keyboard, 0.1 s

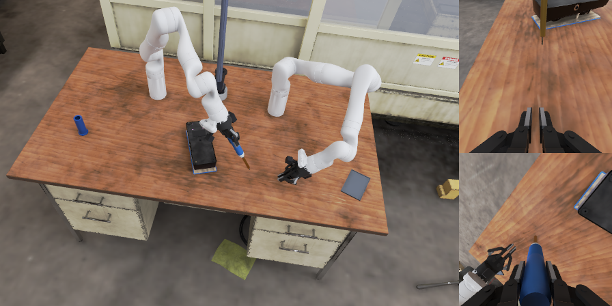R 77 1141 961, 42 91 -6, -59 32 74, 30. L 316 1329 915, -65 76 9, 14 0 99, 10. Camera 2151, 4 79 62, 100 -5 0

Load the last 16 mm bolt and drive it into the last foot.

R> a13 r12 w6 i1 j4 x30
